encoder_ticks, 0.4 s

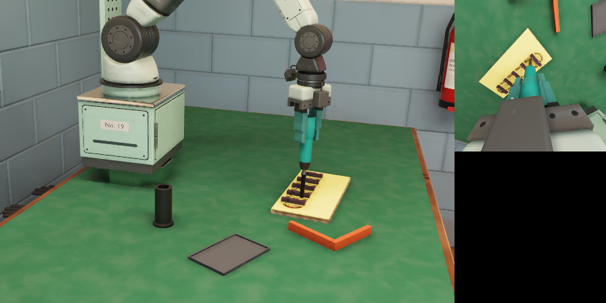R joints 2 37 -6 107 6 35 27, 470 -87 186, 1 -1 -100, -63 -78 0, 34. Camera 577 -1385 552, -21 93 -31, 97 24 4
2073,2471,1980,3266,2113,2451,2360,34

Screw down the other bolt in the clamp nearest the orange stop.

2073,2467,1979,3266,2113,2456,2360,0
